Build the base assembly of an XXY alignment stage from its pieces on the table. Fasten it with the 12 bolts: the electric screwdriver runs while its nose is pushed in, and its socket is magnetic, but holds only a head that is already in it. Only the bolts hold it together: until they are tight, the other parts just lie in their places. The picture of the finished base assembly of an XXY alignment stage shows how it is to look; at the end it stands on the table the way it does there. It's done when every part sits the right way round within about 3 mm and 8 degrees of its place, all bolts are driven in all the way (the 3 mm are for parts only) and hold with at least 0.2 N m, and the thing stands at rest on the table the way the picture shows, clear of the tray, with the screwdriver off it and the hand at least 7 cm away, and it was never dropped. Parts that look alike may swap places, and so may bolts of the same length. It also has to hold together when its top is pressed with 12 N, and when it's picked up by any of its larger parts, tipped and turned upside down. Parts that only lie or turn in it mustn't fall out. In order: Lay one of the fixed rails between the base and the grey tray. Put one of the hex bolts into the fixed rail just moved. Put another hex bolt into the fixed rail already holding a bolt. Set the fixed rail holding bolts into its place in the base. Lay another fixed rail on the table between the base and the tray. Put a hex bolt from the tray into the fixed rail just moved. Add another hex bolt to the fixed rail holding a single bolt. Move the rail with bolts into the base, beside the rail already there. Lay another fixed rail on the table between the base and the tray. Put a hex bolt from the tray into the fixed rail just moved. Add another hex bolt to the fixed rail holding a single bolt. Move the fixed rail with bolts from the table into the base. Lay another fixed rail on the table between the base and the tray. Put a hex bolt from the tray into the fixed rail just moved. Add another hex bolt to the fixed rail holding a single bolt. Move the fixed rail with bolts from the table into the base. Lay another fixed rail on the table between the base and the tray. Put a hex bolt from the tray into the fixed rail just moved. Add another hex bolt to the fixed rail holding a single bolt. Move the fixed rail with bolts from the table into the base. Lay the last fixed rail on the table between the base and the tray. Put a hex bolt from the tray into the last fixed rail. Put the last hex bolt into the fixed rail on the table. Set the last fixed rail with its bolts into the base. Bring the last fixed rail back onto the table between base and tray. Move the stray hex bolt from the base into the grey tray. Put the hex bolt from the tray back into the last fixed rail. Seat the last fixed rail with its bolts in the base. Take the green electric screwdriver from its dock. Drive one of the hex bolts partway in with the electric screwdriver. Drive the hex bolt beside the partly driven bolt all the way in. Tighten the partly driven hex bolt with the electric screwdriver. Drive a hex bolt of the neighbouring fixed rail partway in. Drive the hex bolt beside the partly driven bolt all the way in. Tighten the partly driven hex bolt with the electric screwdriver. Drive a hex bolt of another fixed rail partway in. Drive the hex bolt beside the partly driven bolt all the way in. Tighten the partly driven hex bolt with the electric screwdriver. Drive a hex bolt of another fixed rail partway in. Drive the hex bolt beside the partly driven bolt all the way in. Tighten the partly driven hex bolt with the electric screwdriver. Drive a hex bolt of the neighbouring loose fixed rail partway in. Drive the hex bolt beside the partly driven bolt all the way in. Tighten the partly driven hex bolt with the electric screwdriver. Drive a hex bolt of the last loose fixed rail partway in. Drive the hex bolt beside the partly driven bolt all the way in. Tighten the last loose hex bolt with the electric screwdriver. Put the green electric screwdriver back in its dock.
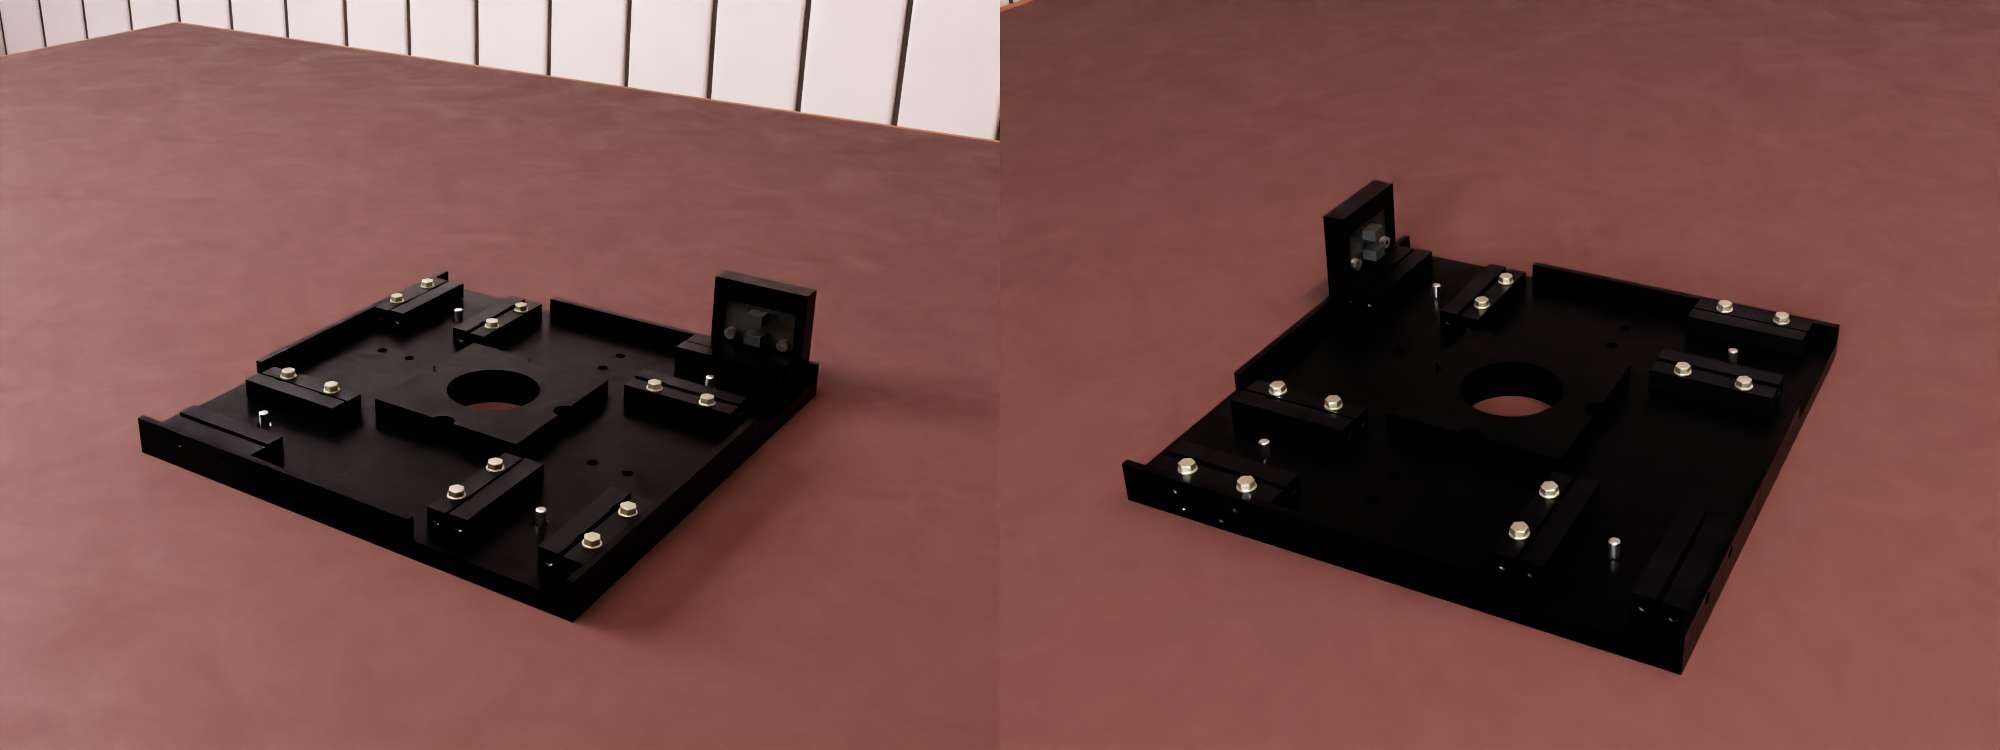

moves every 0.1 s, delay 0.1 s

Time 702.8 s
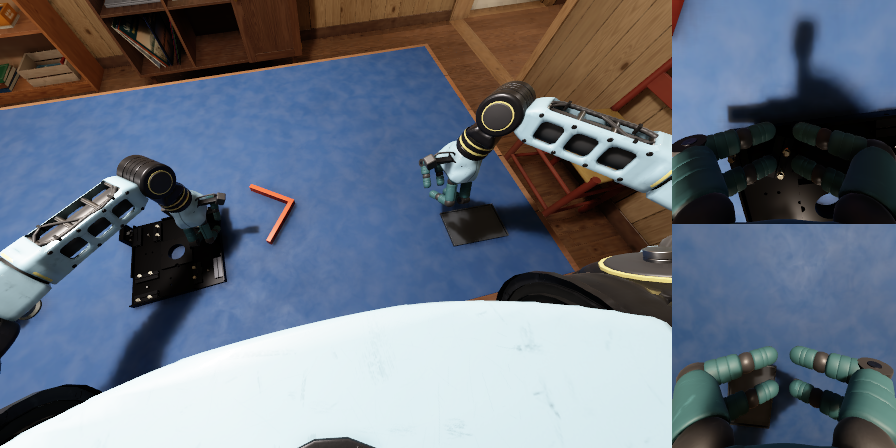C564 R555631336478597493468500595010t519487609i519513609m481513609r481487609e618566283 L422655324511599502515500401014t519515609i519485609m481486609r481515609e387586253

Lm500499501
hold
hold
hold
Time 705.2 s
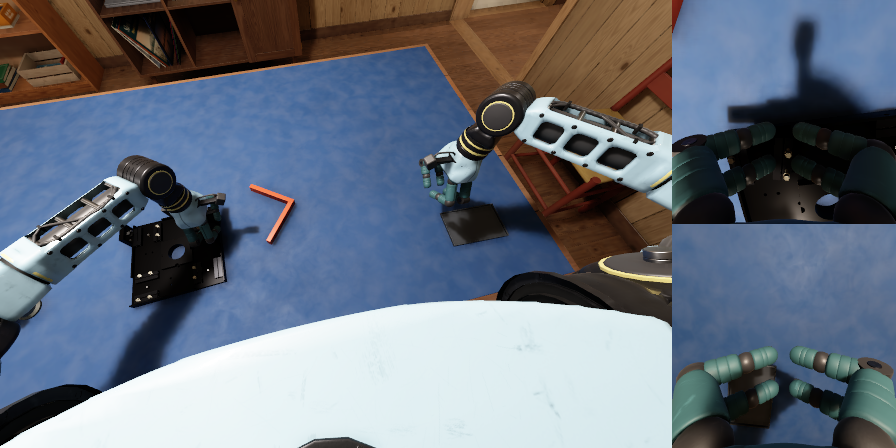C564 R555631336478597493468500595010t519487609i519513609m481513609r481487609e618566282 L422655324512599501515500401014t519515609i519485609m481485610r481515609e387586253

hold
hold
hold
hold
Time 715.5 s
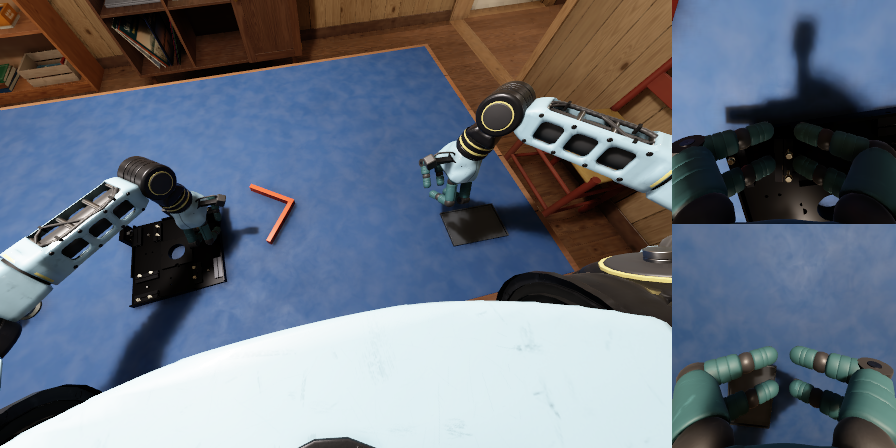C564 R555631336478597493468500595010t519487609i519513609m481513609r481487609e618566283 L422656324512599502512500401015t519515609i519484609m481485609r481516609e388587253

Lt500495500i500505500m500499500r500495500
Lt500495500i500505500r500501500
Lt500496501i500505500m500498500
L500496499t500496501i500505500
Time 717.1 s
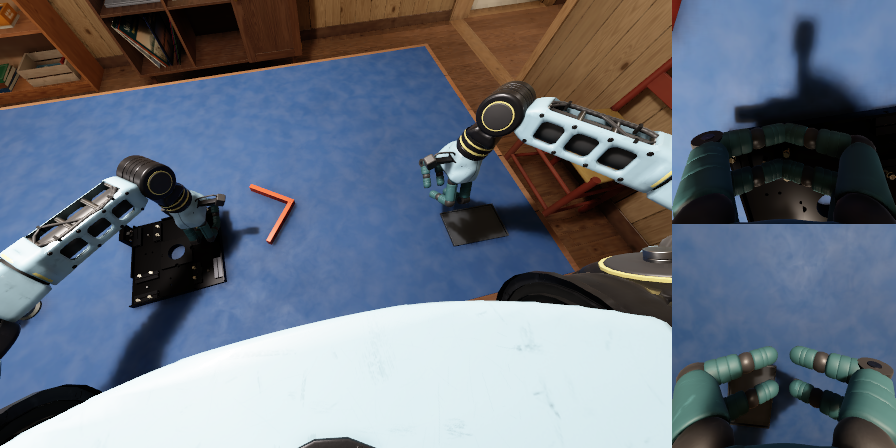C564 R555631336478597493468500595010t519487609i519513609m481513609r481487609e618565282 L422655324512599502512500401000t519504607i519497607m481495605r481503604e387586253

Lt500493496
Li500509493r500495497
Lt500493495i500510493m500506496
hold
Lr500495497
hold
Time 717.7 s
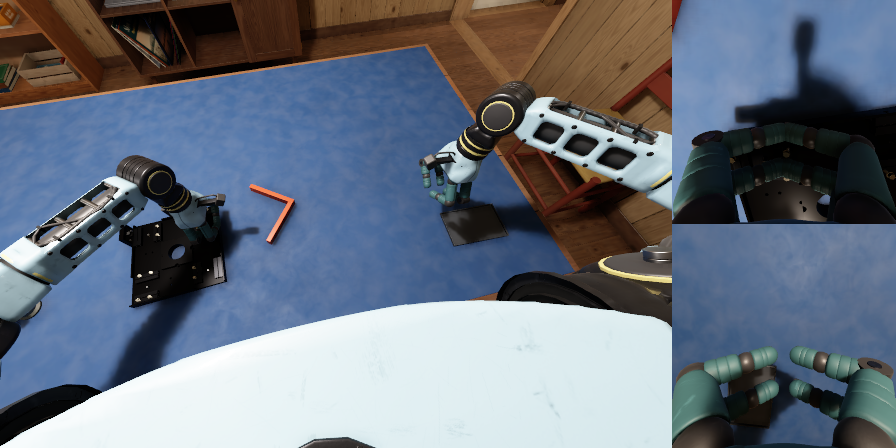C564 R555631336478597493468500595010t519487609i519513609m481513609r481487609e618566282 L422655324512599502512500401000t519504608i519497608m481495606r481503605e387586253

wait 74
L500499499
L500497499
L500495499
L500492499
L500489499t500496496i500506494m500503497r500498498
L500485499t500506499i500495499m500495501r500507502
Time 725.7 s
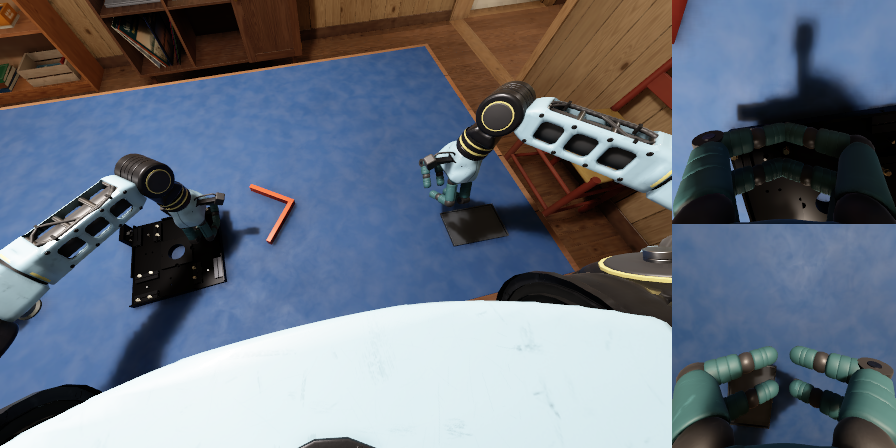C564 R555631336478597493468500595010t519487609i519513609m481513609r481487609e618566282 L422653324512599502512500401000t519504608i519497608m481495606r481503605e387586253

L500485499t500512500i500485501m500486503r500516504
L500487499t500515501i500483502m500485503r500517504
L500491499t500512501
Lt500507501
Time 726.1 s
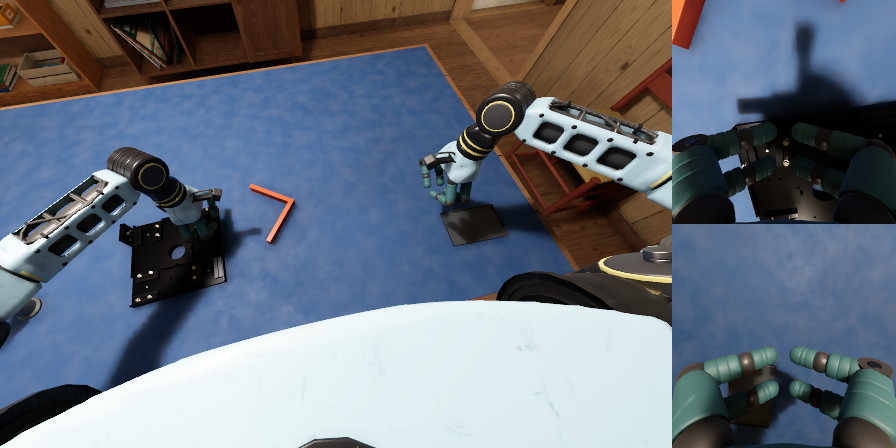C564 R555631336478597493468500595010t519487609i519513609m481513609r481487609e618566282 L422649324512599502512500401017t519516608i519484609m481483608r481517609e386585252

hold
hold
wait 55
L500500499t500495500i500505500m500505500r500495500
L500502499
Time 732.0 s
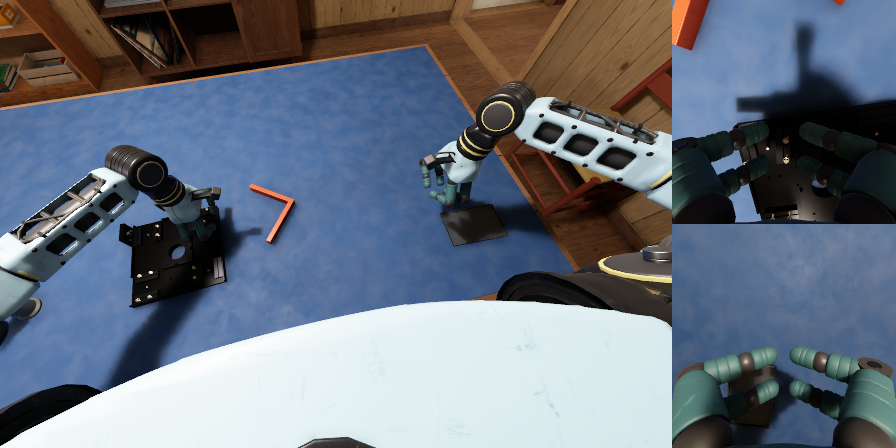C564 R555631336478597493468500595010t519487609i519513609m481513609r481487609e618566282 L422649324512599502512500401024t519520609i519480609m481480609r481520609e386584253

L500504499t500495500i500505500m500505500r500495500
L500508499500499500500t500499499i500502499m500502499r500498499
L499511499t500496498i500506497m500506497r500494497
L499513499t500499500i500501500m500501500r500499500
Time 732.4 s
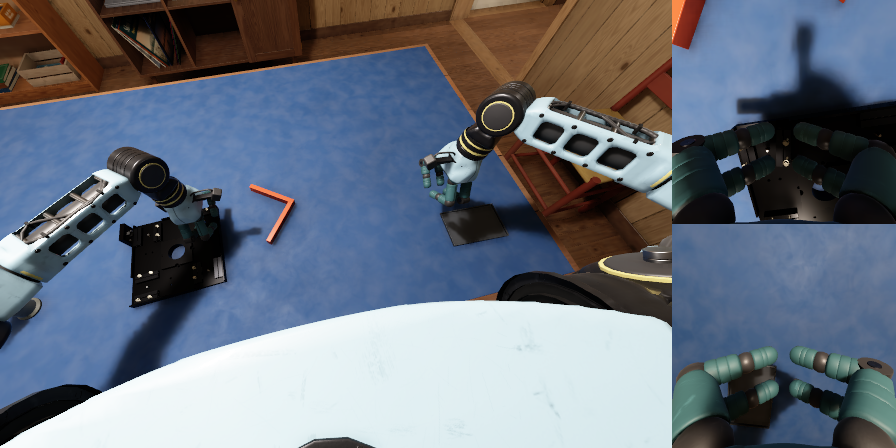C564 R555631336478597493468500595010t519487609i519513609m481513609r481487609e618566282 L422650324512599502513500401016t519516609i519484609m481484609r481516609e386585253

L499513499
L500512499
L500510499
L501507499
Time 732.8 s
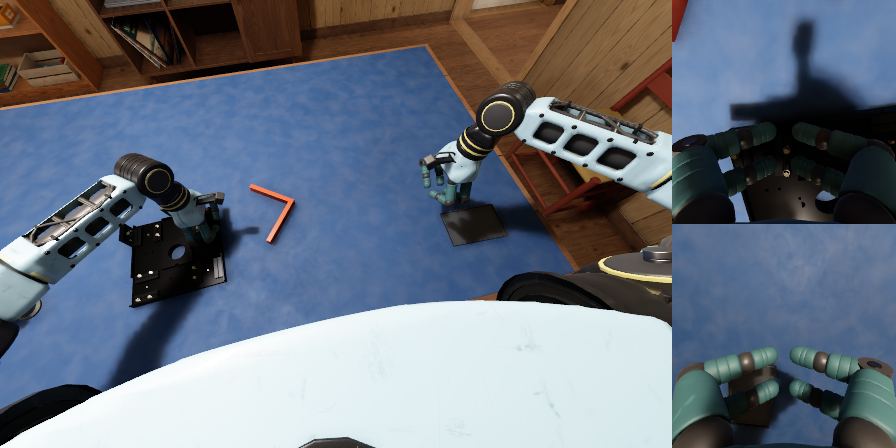C564 R555631336478597493468500595010t519487609i519513609m481513609r481487609e618566282 L422655324512599501513500401013t519515609i519485609m481485609r481515609e387587253

L500505499
hold
hold
Lt500496500i500505500m500504500r500495500
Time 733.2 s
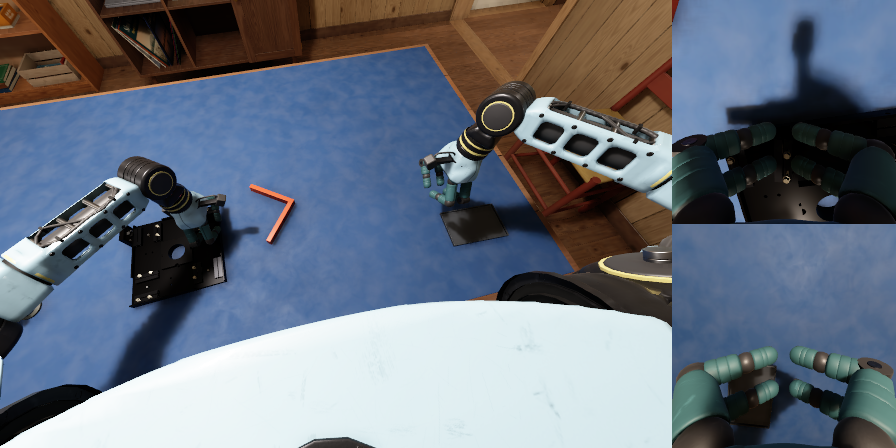C564 R555631336478597493468500595010t519487609i519513609m481513609r481487609e618566283 L422656324512599502513500401013t519514608i519485609m481485609r481515609e388587253

hold
Lt500496501m500505500r500497500
Lt500496501i500505500m500499500r500501499
L500500499500500501500t500496501i500505500r500502500
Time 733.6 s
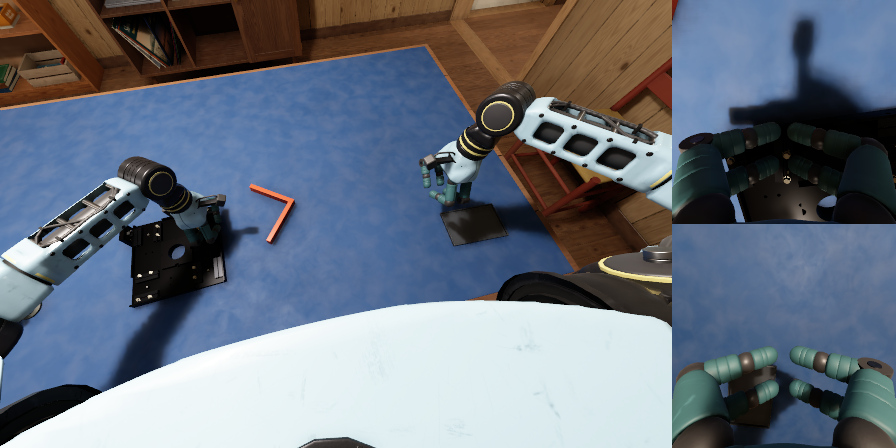C564 R555631336478597493468500595010t519487609i519513609m481513609r481487609e618566283 L422656324512599502513500401003t519509608i519490609m481488609r481512609e388587253

L500500499500500504500t500496501
L500498499499500507500t500500501i500500499m500502500r500499500
L500498499499499508500t500498498i500504497m500507497r500493497
L500498499499498507500t500496496i500508494m500511494r500489494
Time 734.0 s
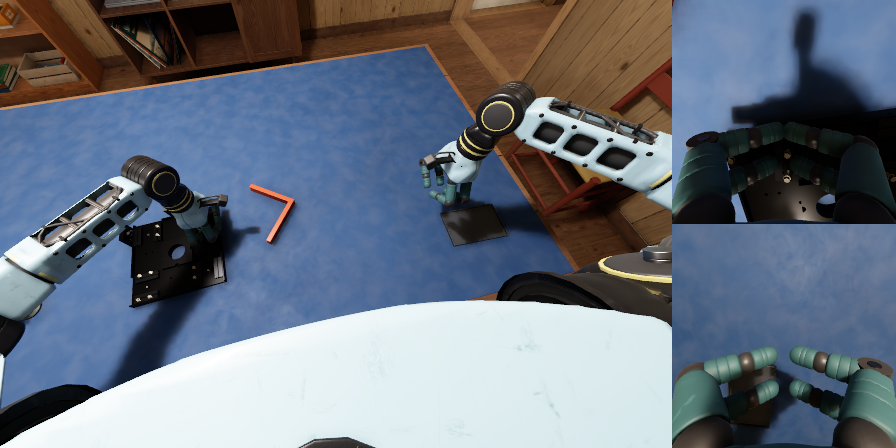C564 R555631336478597493468500595010t519487609i519513609m481513609r481487609e618566283 L422655324506600501513500401000t519507609i519493608m481488609r481512609e388587254

L500499499499494505500t500494495i500509493m500511493r500489493
L500499499500491503500t500496497i500507495
L500499499500488501500t500496497
L499499498500488500500r500490493
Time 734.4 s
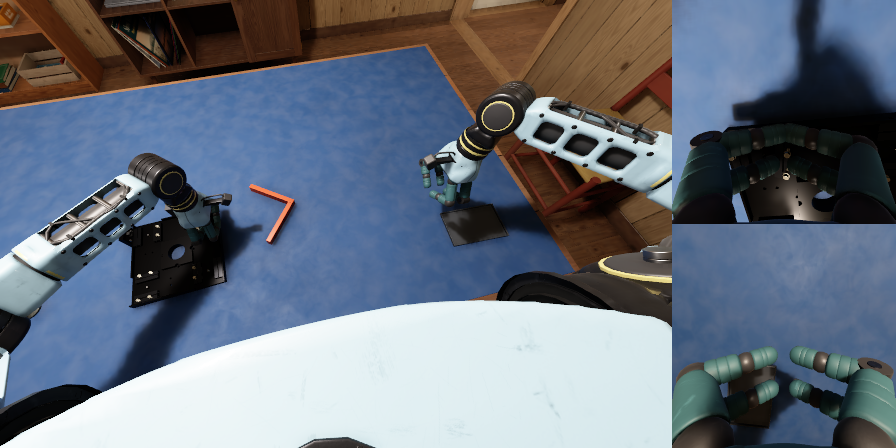C564 R555631336478597493468500595010t519487609i519513609m481513609r481487609e618565282 L422655324502600501521500402000t519505607i519497606m481488609r481511609e389587255

L499500498500491500500m500512492r500490493
Lt500495497i500507496m500508495r500494497
Lm500506497
L500500499500499500500
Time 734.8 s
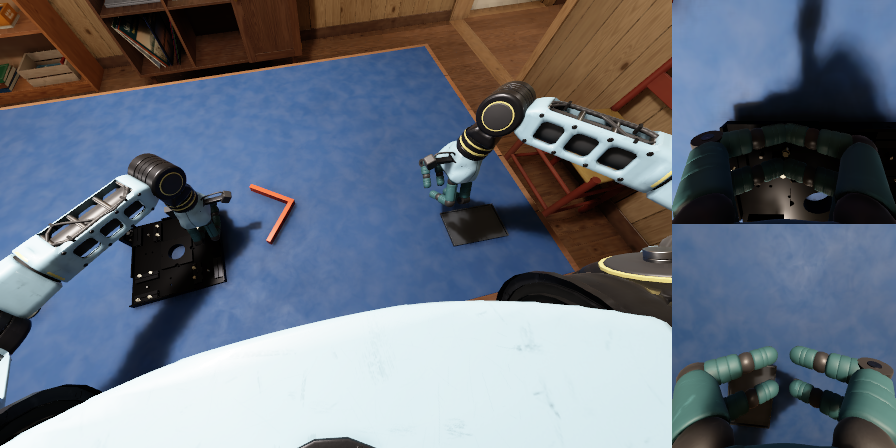C564 R555631336478597493468500595010t519487609i519513609m481513609r481487609e618566283 L422655324502600501528500404000t519504607i519497606m481494606r481505605e389588254

Lt500495497m500506496
L500499499i500507495m500507495
hold
Lr500494497
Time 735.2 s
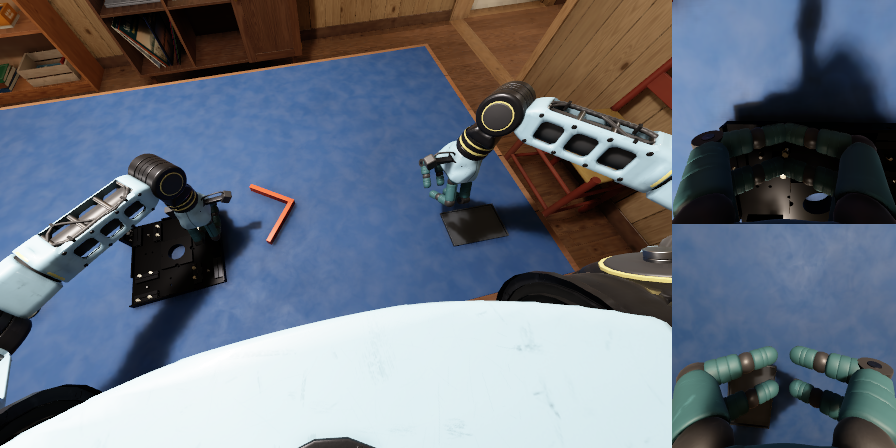C564 R555631336478597493468500595010t519487609i519513609m481513609r481487609e618566282 L422655324502600501529500404000t519504608i519497607m481494607r481505606e389588254

Li500508495
Lt500494496
Lr500494496
Lt500494496
hold
hold
Li500508494
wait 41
L500499499
L500498499
L500495499
L500492499500500499500
L500488499501500497500t500497497i500505496m500505496r500496497
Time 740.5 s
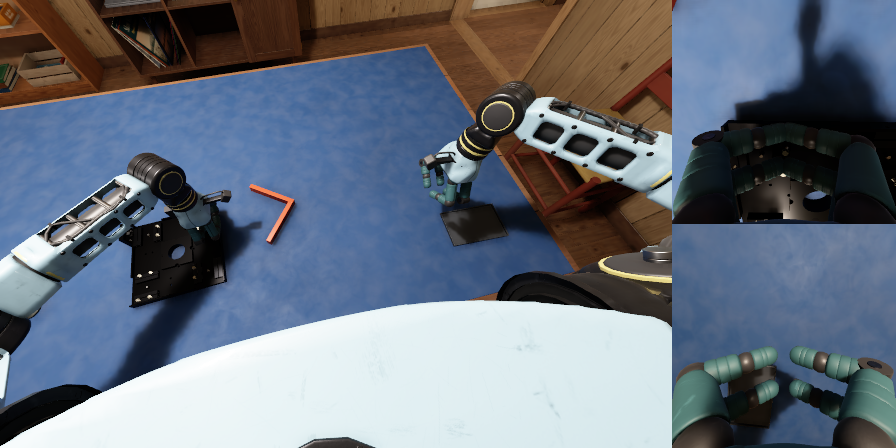C564 R555631336478597493468500595010t519487609i519513609m481513609r481487609e618566282 L422654324502600501529500404000t519504608i519497607m481494607r481505606e389587254

L500485499502500494500t500505499i500495499m500496499r500504500
L499485499502500493500t500514501i500485502m500488502r500513503
L499487499502500493500t500513501i500483502m500485502r500515503
L499491500502500495500t500512501m500488502
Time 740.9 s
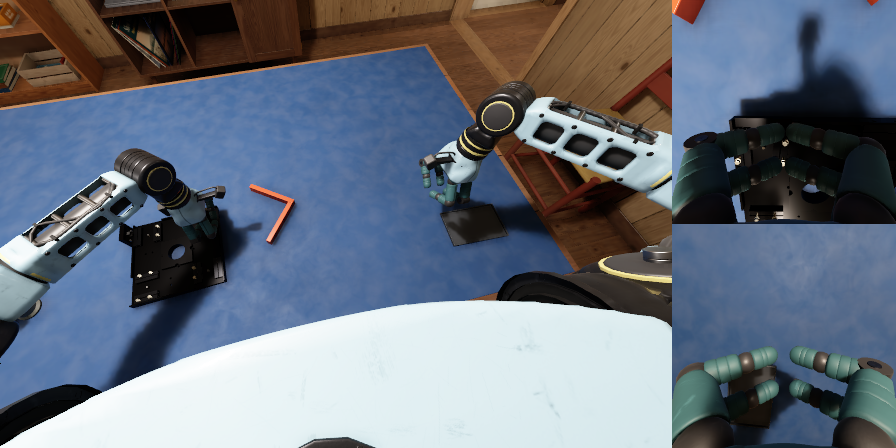C564 R555631336478597493468500595010t519487609i519513609m481513609r481487609e618566282 L422650324508600502529500404013t519515609i519486609m481486608r481514608e387586252

hold
hold
L500499499500500499500
hold
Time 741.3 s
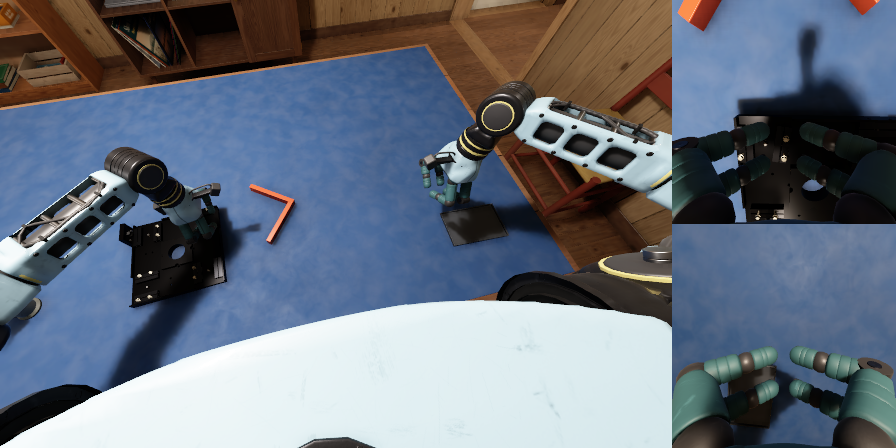C564 R555631336478597493468500595010t519487609i519513609m481513609r481487609e618566283 L422649324511599504529500404026t519521609i519480609m481479609r481521609e386585251

hold
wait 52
L500498499
L500495499
L500490499
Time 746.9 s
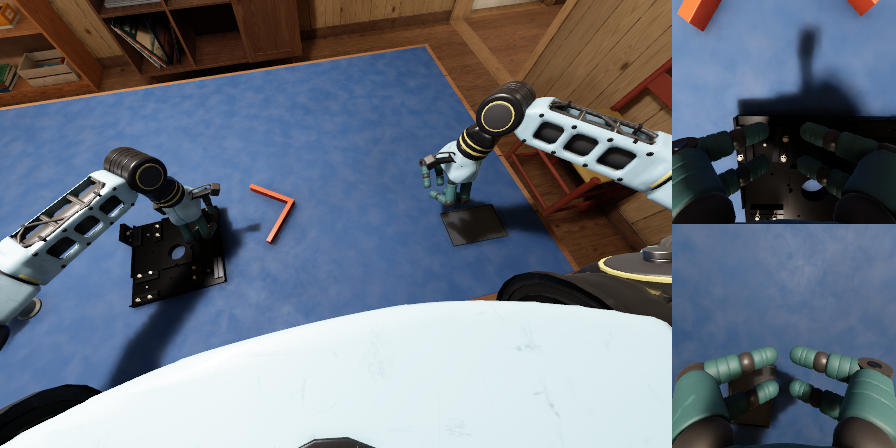C564 R555631336478597493468500595010t519487609i519513609m481513609r481487609e618566282 L422648324511599503529500404026t519521609i519479609m481479609r481521609e386585251

L500485499500502500500
L499482499500505499500
L498481498500510499500
L498482498501516498500
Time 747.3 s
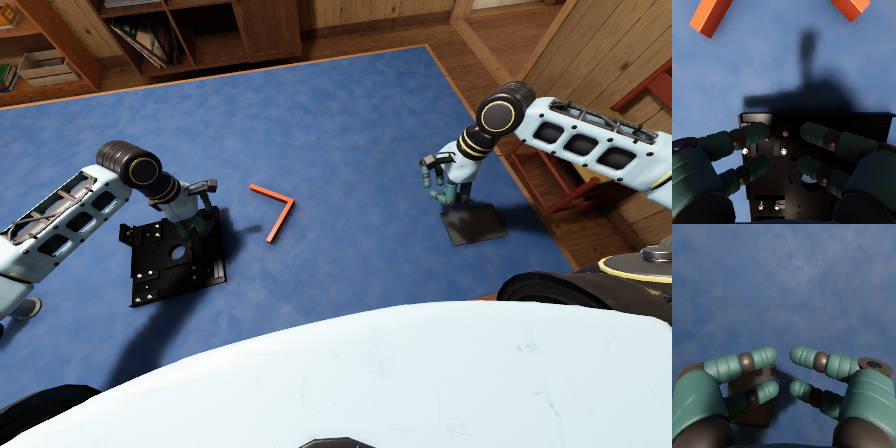C564 R555631336478597493468500595010t519487609i519513609m481513609r481487609e618566282 L422644324512599503525500403026t519521609i519479609m481479609r481521609e385584251

L497485497501523497500
L497488497500528496500
L497490497500531496500
L497491497499532496500
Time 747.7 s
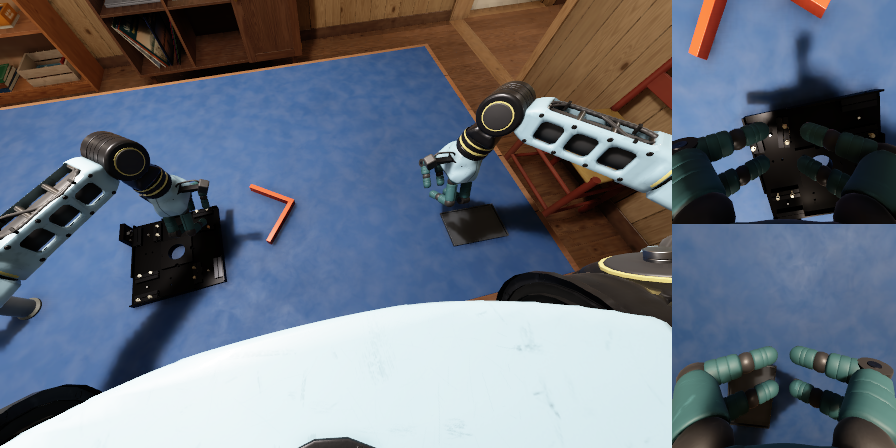C564 R555631336478597493468500595010t519487609i519513609m481513609r481487609e618566283 L421640323516599500498500400026t519521609i519479609m481479609r481521609e384582252

L497492497499533496500e500493508
L497492497499533495500
L497493497499534495500
L496493498498533496500
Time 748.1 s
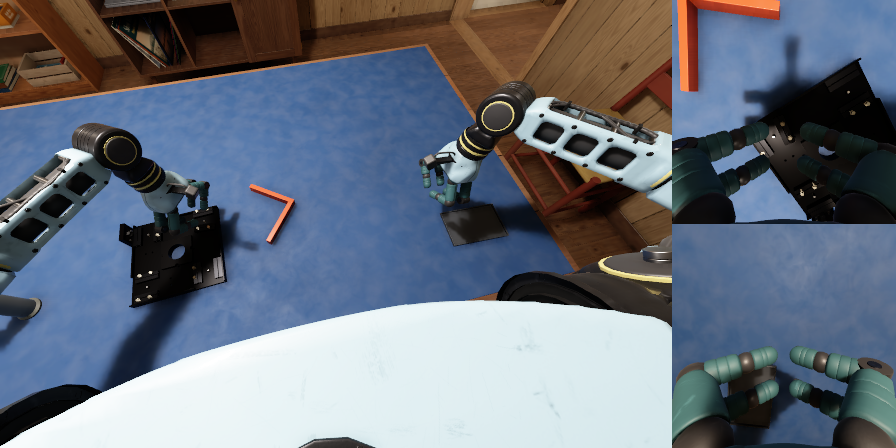C564 R555631336478597493468500595010t519487609i519513609m481513609r481487609e618566282 L420637322519598494468500405026t519521609i519479609m481479609r481521609e384580253

L497493497498533496500
L497493497497533497500
L497493497497533497500
L498492497497534497500
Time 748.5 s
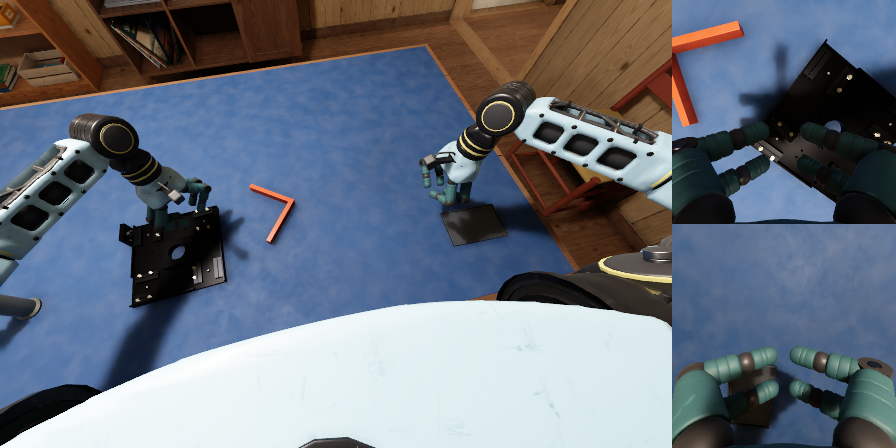C564 R555631336478597493468500595010t519487609i519513609m481513609r481487609e618565282 L419635321519597483433500426026t519521609i519479609m481479609r481521609e386579257

L498492496497533497500
L498492496496533497500
L498493496496533498500
L498494497496532499500
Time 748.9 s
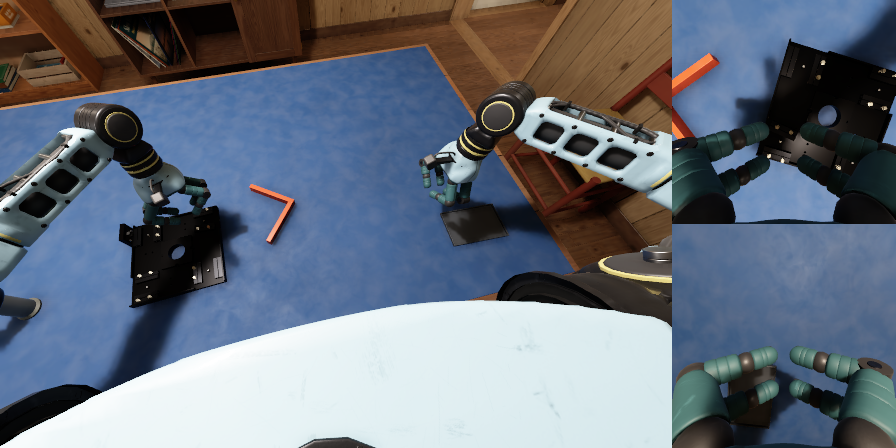C564 R555631336478597493468500595010t519487609i519513609m481513609r481487609e618565282 L418633320515596475414500450026t519521609i519479609m481479609r481521609e387579260

L498494498496529499500
L498495498497524499500
L499496499498517500500
L499497499499511500500
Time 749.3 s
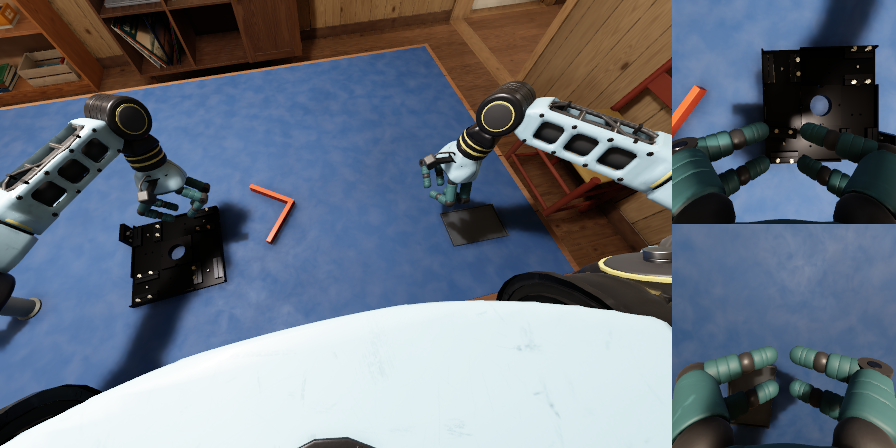C564 R555631336478597493468500595010t519487609i519513609m481513609r481487609e618565282 L417631320507594467402500480026t519521609i519479609m481479609r481521609e390578265

L500498499
hold
hold
hold
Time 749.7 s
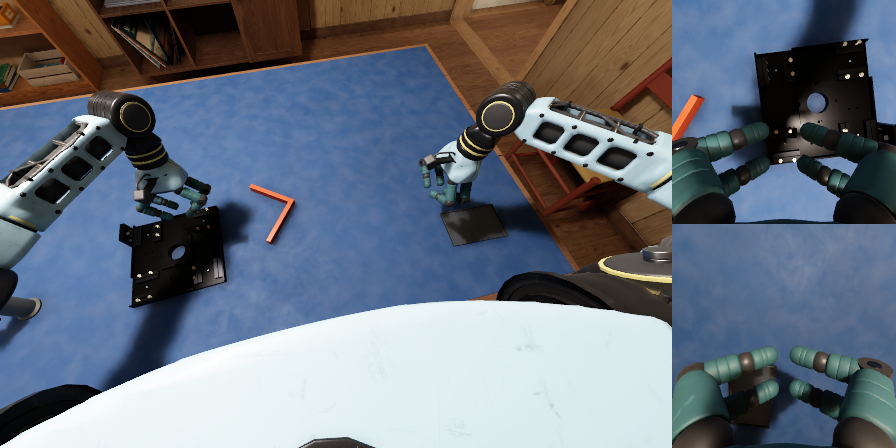C564 R555631336478597493468500595010t519487609i519513609m481513609r481487609e618565282 L417631320505594467401500485026t519521609i519479609m481479609r481521609e390577265

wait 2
Lt500501503i500498503m500499503r500502503
Lt500511513i500489513m500489513r500511513
Lt500525521i500472521m500473521r500528521
Lt500538518i500462519m500462519r500538519
Lt500533509i500466510m500466510r500534510
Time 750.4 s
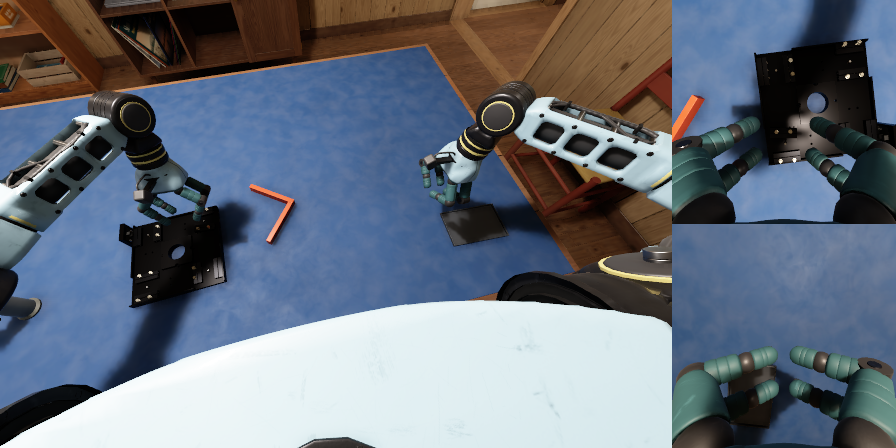C564 R555631336478597493468500595010t519487609i519513609m481513609r481487609e618565282 L417631320505594467401500485060t519539626i519463625m481463625r481537625e390577265

Li500481503m500481503r500519503
Lt500508500i500489500m500489500r500511500
hold
hold
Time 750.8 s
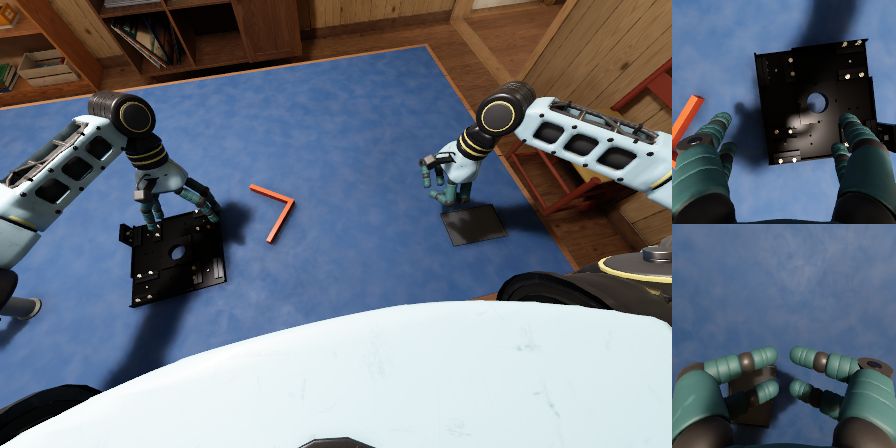C564 R555631336478597493468500595010t519487609i519513609m481513609r481487609e618565282 L417631320505594467401500485112t519566631i519434631m481434631r481566632e390577265

L500500499t500494500i500506500m500506500r500495500
L500502499500501500500t500488500i500512500m500512500r500488500
L500505499
L500509499t500490499i500510499m500510499r500490499
L500513499t500490499i500510499m500510499r500491499
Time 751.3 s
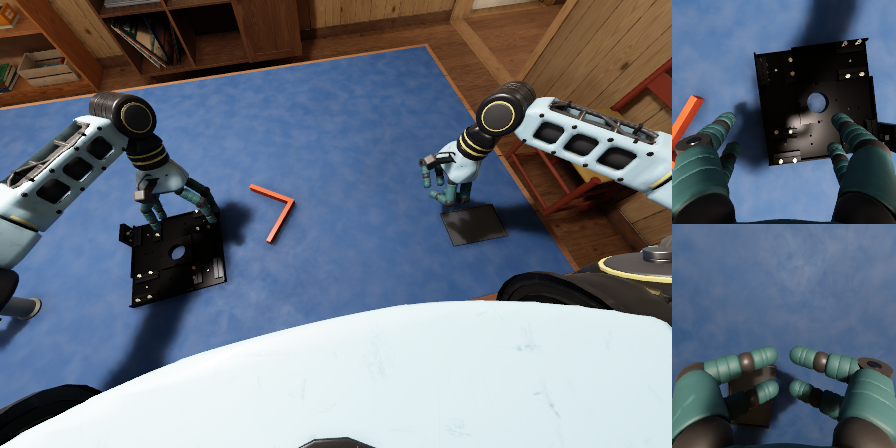C564 R555631336478597493468500595010t519487609i519513609m481513609r481487609e618565282 L417632320505594467401500485094t519555632i519445632m481444632r481556632e390578266

L500516499t500489500i500511500m500511500r500490500
L500519499t500488500i500511500m500511500r500489500
L500519498t500494500i500511500m500511500r500489500
L499519498t500495500i500504500m500504500r500491500
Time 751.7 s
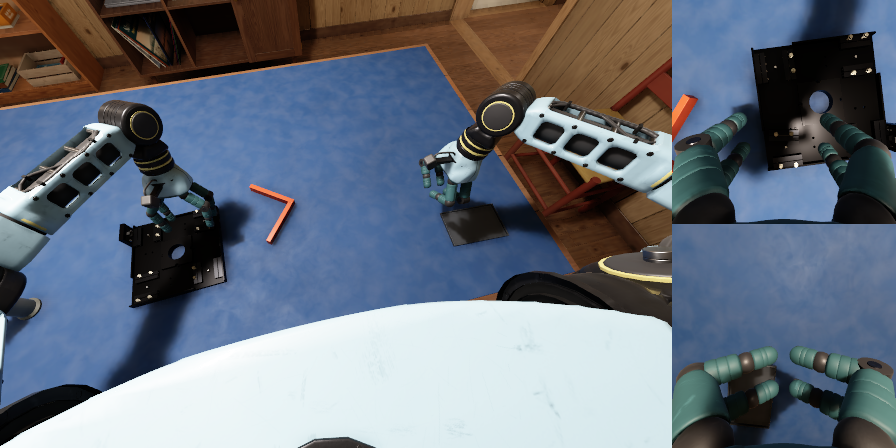C564 R555631336478597493468500595010t519487609i519513609m481513609r481487609e618565282 L417636320505594466401500486072t519543631i519455631m481455631r481546631e391579266

L500517498t500497500i500504500m500504500r500496500
L500514499t500498500
L500509499t500494499i500510499m500510499r500492499
L500505499t500488498i500518497m500518497r500483497
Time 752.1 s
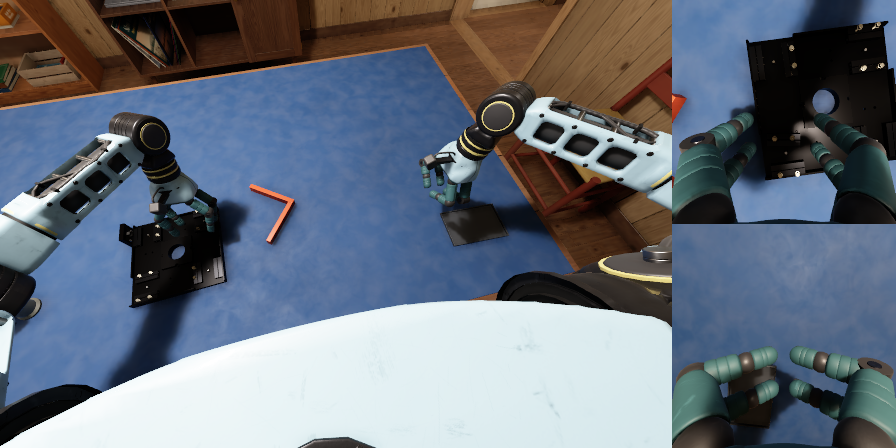C564 R555631336478597493468500595010t519487609i519513609m481513609r481487609e618565282 L417642319505594466401500486062t519538631i519461631m481461631r481539631e392581266

Lt500485498i500522496m500522496r500478496
Lt500504501i500495501m500495501r500505501
Li500488502m500488502r500512502
L499500499r500514502
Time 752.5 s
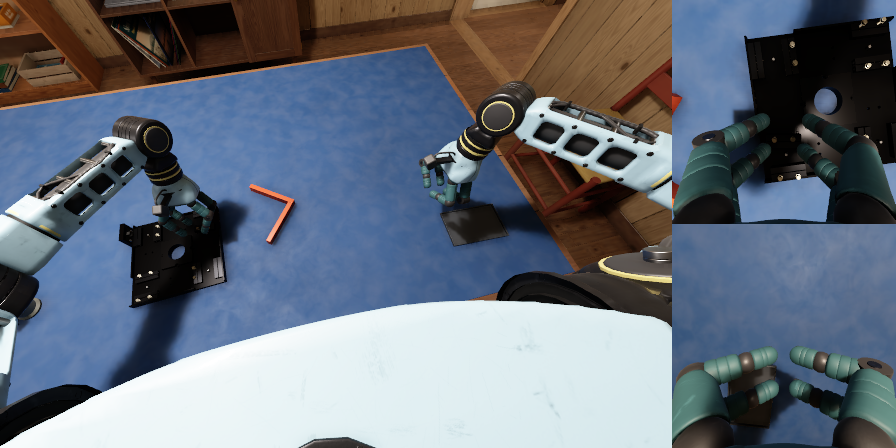C564 R555631336478597493468500595010t519487609i519513609m481513609r481487609e618565282 L417643319505594467401500486041t519530630i519474630m481474630r481527630e392581265

hold
hold
hold
hold
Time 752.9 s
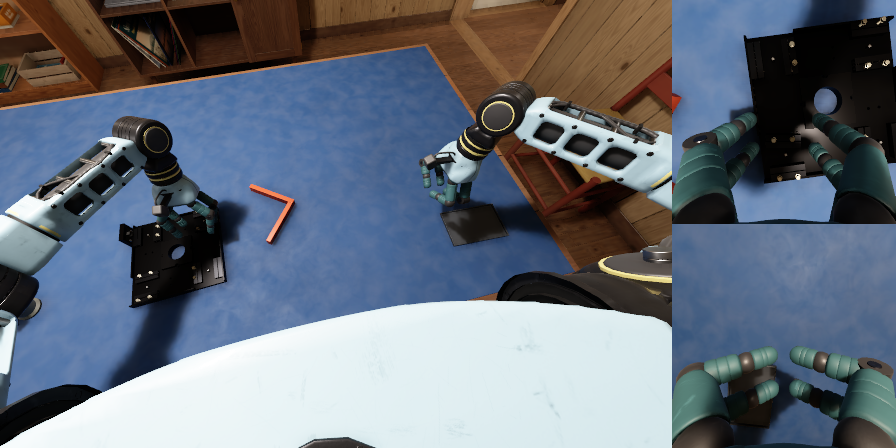C564 R555631336478597493468500595010t519487609i519513609m481513609r481487609e618565282 L417643319505594467401500486058t519537631i519463631m481463631r481537631e392581265

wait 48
L500501499
L500503499
L500505499
L500507500500499500500
L500507500
L500508500
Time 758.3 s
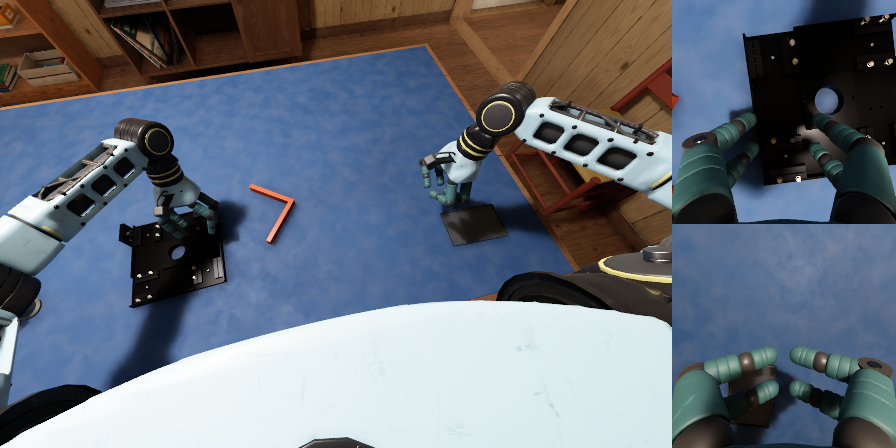C564 R555631336478597493468500595010t519487609i519513609m481513609r481487609e618565282 L417645319505594466401500485058t519537631i519463631m481463631r481537631e393582266

L500508499
L500508499
L501507499
L501507500
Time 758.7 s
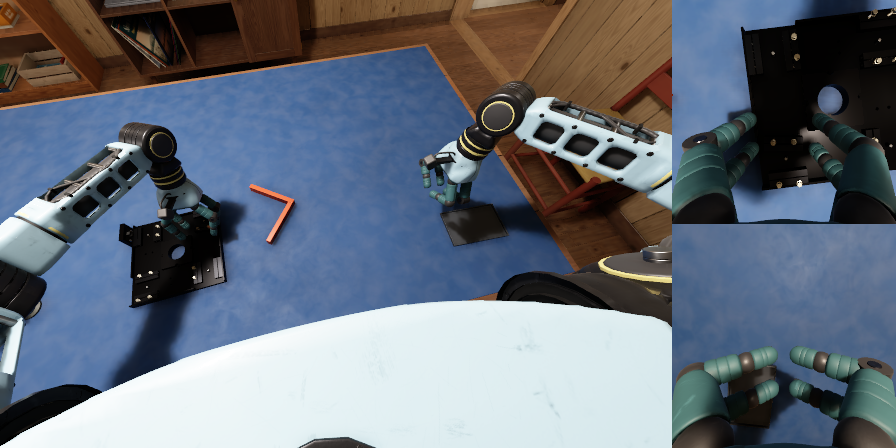C564 R555631336478597493468500595010t519487609i519513609m481513609r481487609e618565282 L417647320505594466401500485058t519537631i519463631m481463631r481537631e393583266

L501506499
L500505499
L499504499
L499503499
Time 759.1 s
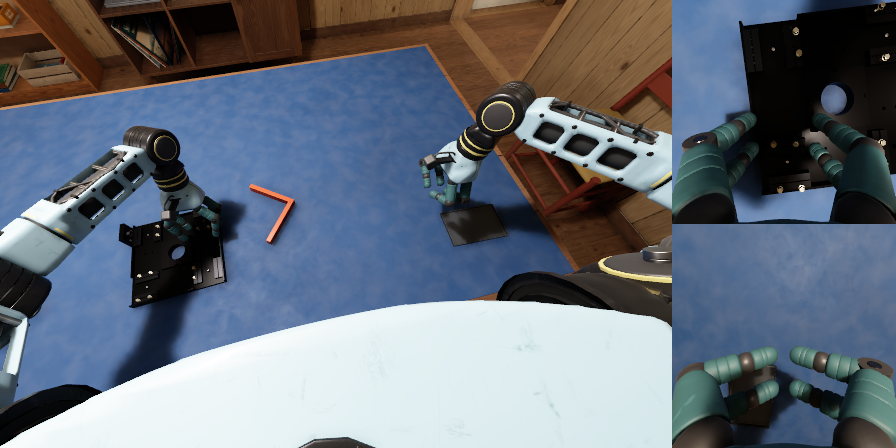C564 R555631336478597493468500595010t519487609i519513609m481513609r481487609e618565282 L417649320505594466401500485058t519537631i519463631m481463631r481537631e394584266

L500503499
hold
hold
hold
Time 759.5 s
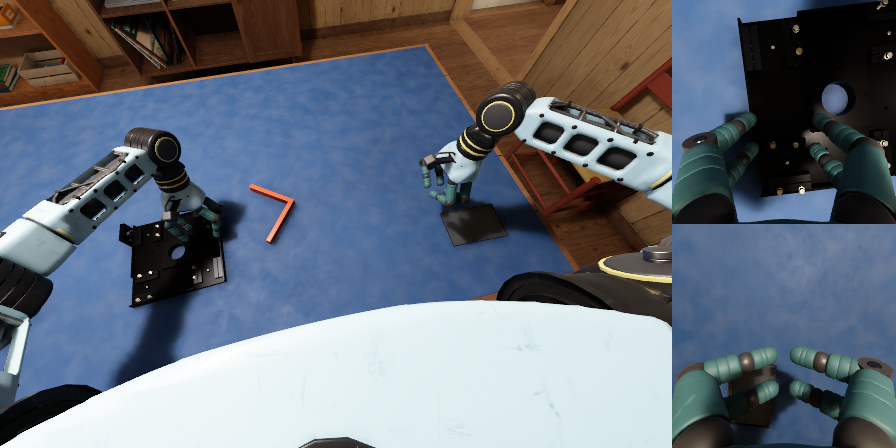C564 R555631336478597493468500595010t519487609i519513609m481513609r481487609e618566283 L417650320505594467401500485058t519537631i519463631m481463631r481537631e394584266

hold
hold
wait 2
L500500499500500500500
hold
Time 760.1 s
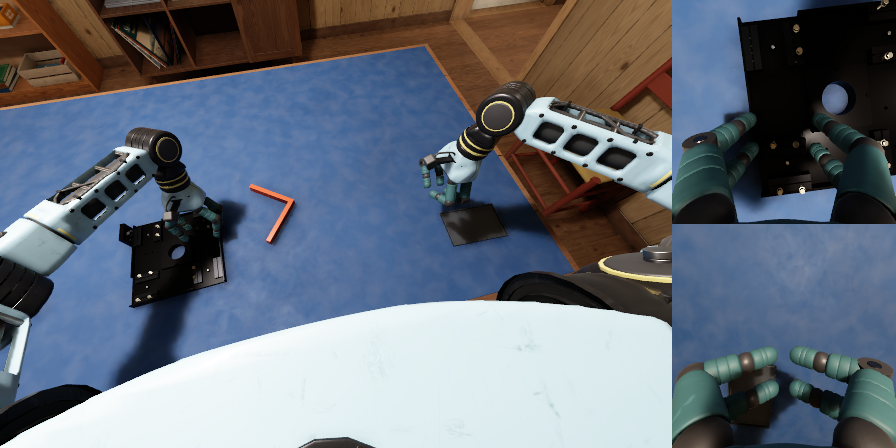C564 R555631336478597493468500595010t519487609i519513609m481513609r481487609e618566283 L417650320504594467401499485058t519537631i519463631m481463631r481537631e394584266

hold
hold
hold
hold
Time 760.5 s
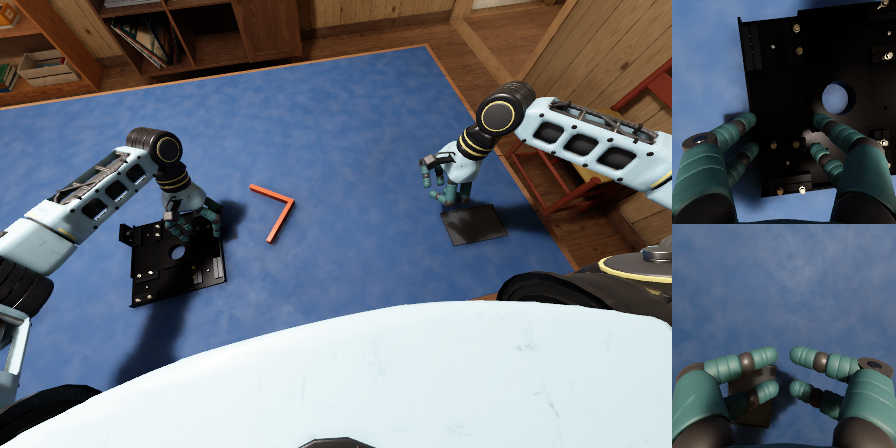C564 R555631336478597493468500595010t519487609i519513609m481513609r481487609e618565282 L418650320504594467401499485058t519537631i519463631m481463631r481537631e394584266

hold
hold
hold
hold
